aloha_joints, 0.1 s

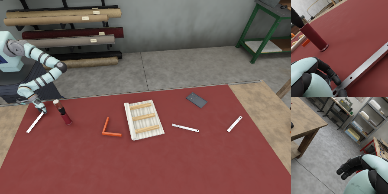R joints 78 79 -41 69 110 -82 33, 642 -443 298, 6 11 -99, 100 0 6, 58, tips 12 4 104, 18 75 105, 3 74 105. L joints 29 66 -35 121 62 -118 155, 466 366 11, 16 -4 -99, -46 -89 -4, 4, tips 15 -28 90, 15 -52 91, 5 -38 53. Torso joints 182. Base. Camera 1239 1033 981, -66 8 -75, 11 99 1
[0.506, 1.155, -0.612, 2.115, 1.084, -2.062, 2.708, 0.06, 0.015, -0.028, 0.090, 0.015, -0.052, 0.091, 0.005, -0.038, 0.053, 1.360, 1.384, -0.719, 1.206, 1.919, -1.429, 0.584, 0.72, 0.012, 0.004, 0.104, 0.018, 0.075, 0.105, 0.003, 0.074, 0.105, 0.182, 0.000, 0.000, 0.000]

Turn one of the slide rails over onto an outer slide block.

[0.475, 1.170, -0.608, 2.152, 1.085, -2.069, 2.734, 0.00, 0.014, -0.034, 0.086, 0.016, -0.045, 0.089, 0.005, -0.038, 0.053, 1.361, 1.383, -0.719, 1.205, 1.918, -1.429, 0.584, 0.72, 0.012, 0.004, 0.104, 0.018, 0.075, 0.105, 0.004, 0.075, 0.105, 0.182, 0.000, 0.000, 0.000]
